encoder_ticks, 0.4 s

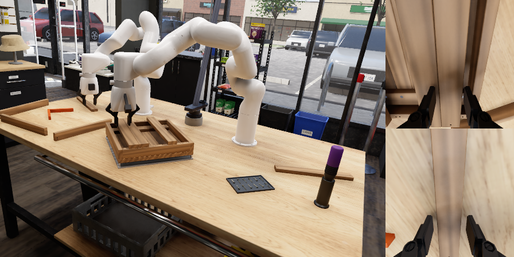R joints 16 -33 -88 156 -56 40 -90, 205 -613 36, 1 0 -100, -92 39 -1, 52. L joints 27 30 20 98 -9 54 -74, 476 -81 116, -2 -3 -100, 82 -57 0, 44. Camera 1324 738 522, -82 -46 -34, -51 85 9
2227,1675,1048,3826,1407,2505,1021,52,2358,2386,2273,3160,1943,2664,1201,44

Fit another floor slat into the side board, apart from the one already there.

2235,1677,1042,3825,1406,2502,1024,45,2358,2385,2273,3160,1943,2663,1201,44
